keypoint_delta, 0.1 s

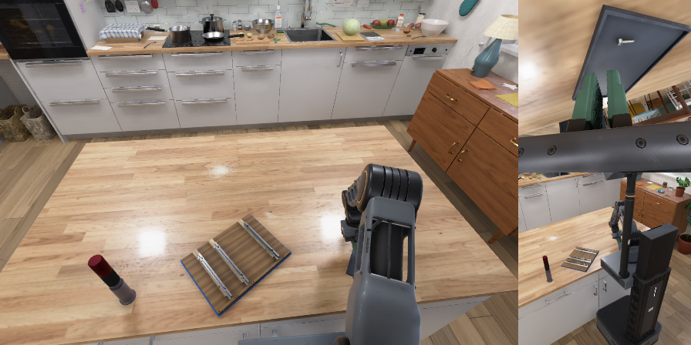R 344 787 465, 19 91 -38, 98 -18 5, 10. Base. Camera 829, 0 68 73, 100 0 0

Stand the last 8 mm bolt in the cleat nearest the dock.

R482509509526481468532478484 B500500500
